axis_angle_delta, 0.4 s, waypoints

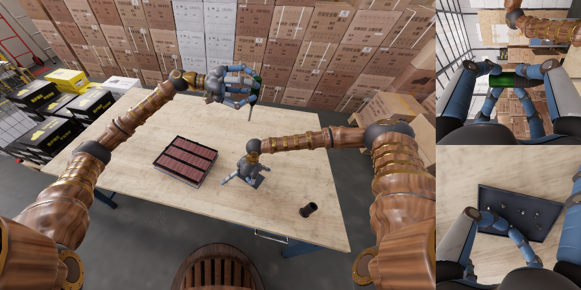R 558 -166 2, 0 0 -100, -95 -30 0, 8, tips 0 -14 162, 144 0 159, 0 14 161, -146 0 157. L 642 -132 526, -18 -98 -1, -69 13 -71, 43, tips 0 33 177, 32 1 177, -1 -30 177, -30 -1 177. Base. Head 0 50. Camera 114 0 835, 64 0 -77, 0 -100 0

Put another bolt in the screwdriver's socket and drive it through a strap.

right position: -0.1 0.0 -0.3; rotation: -0.24 0.86 -0.45 0.1; gripper: 0.0; thumb: 0.0 0.5 0.2; index: 0.2 0.0 -0.2; middle: 0.0 -0.5 0.2; ring: -0.1 0.0 -0.1
left position: 0.0 -0.1 0.0; rotation: -0.96 0.00 -0.29 0.3; gripper: 2.8; thumb: -0.3 -2.2 -1.2; index: -3.3 -1.9 -2.2; middle: 1.9 3.4 -2.2; ring: 3.1 1.9 -1.9
base: 0.0 0.0 0.0
head: -0.2 0.1
